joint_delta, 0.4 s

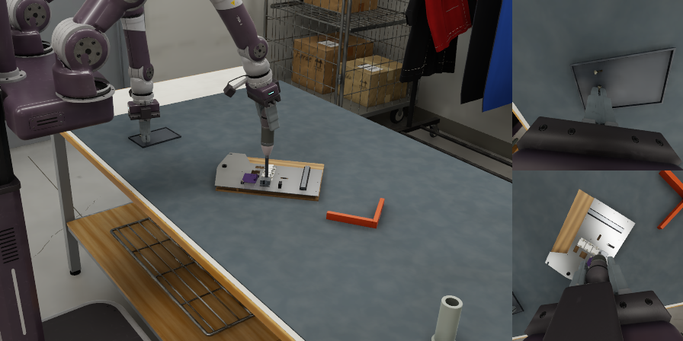R joints 6 42 23 84 -2 17 2, 549 -243 197, 26 -4 -97, -10 -99 1, 36. L joints 7 54 45 74 20 8 -134, 400 221 16, -2 -5 -100, 96 -29 0, 2. Torso joints 808. Base. Camera -430 -1482 845, 54 71 -45, 80 -59 2

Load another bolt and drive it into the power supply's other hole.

R500491500506507501494490 L502473500523493504506498 B500500500
